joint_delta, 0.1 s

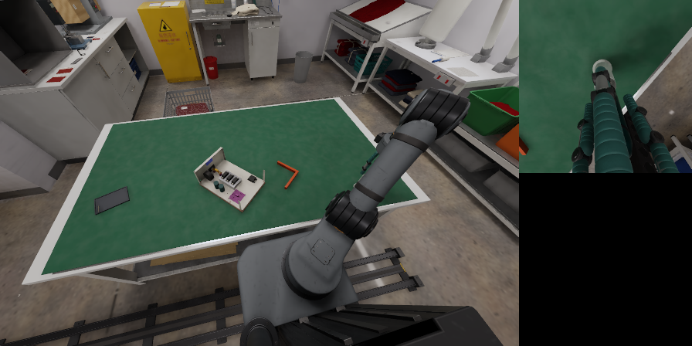R joints 57 -1 34 94 -16 60 -56, 370 -459 133, 1 0 -100, -28 -96 0, 58. Torso joints 708. Base. Camera 12 153 773, 58 -13 -80, -22 -98 0

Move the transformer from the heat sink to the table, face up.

R500500498498499504499500 B500500500
